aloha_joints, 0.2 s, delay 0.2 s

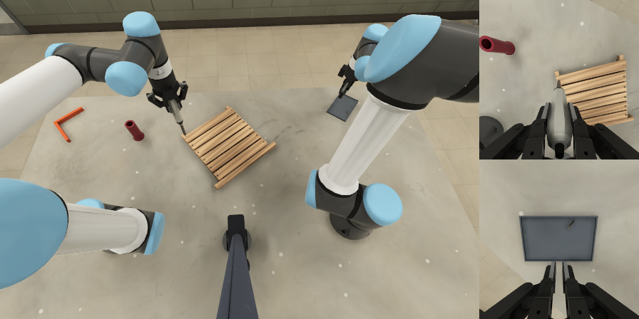R joints -23 17 113 130 90 -73, 598 -503 75, 0 0 -100, -77 64 0, 10. L joints 13 -9 115 106 89 35, 431 197 233, 0 -1 -100, 38 -93 1, 27. Camera -97 -3 844, 45 -2 -89, -5 -100 0
[0.220, -0.154, 2.009, 1.856, 1.559, 0.605, 0.31, -0.399, 0.305, 1.965, 2.266, 1.571, -1.280, 0.12]

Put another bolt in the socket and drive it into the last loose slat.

[0.221, -0.157, 2.013, 1.857, 1.558, 0.607, 0.20, -0.399, 0.305, 1.965, 2.266, 1.571, -1.280, 0.12]
